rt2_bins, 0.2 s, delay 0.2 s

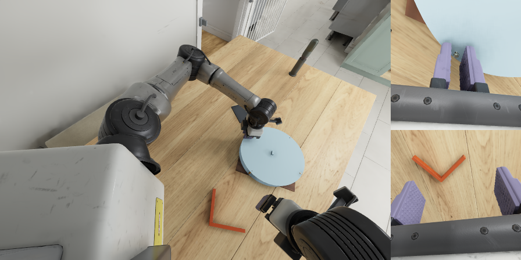R 362 38 274, 13 11 -98, 64 -77 0, 94. L 432 371 66, -1 0 -100, -15 -99 0, 15. Base. Camera 165 66 674, 4 49 -87, 100 -8 0

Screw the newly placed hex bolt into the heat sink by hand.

0 128 128 128 128 128 128 0 128 128 128 128 128 201 213 128 128 128
